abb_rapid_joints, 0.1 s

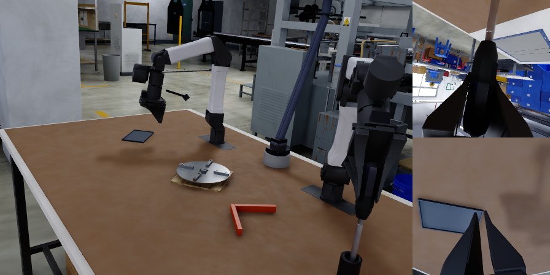R joints -20 -2 110 64 92 0, 293 -391 103, 12 -7 -99, 35 94 -3, 10. L joints -39 14 74 39 90 0, 444 614 250, 62 51 -59, -64 77 0, 29. Camera 1032 922 531, -57 -76 -31, -81 58 6
T_ROB_R: MoveAbsJ [-20.2,-2.4,110.3,64.3,91.7,0.3], vmax, fine, tool0;
T_ROB_R: g_MoveTo 10.4;
T_ROB_L: MoveAbsJ [-39.2,13.8,74.0,38.7,90.2,0.2], vmax, fine, tool0;
T_ROB_L: g_MoveTo 28.6;

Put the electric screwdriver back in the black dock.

T_ROB_R: g_MoveTo 10.5;
T_ROB_L: MoveAbsJ [-39.2,12.2,82.4,31.7,90.2,0.2], vmax, fine, tool0;
T_ROB_L: g_MoveTo 18.0;
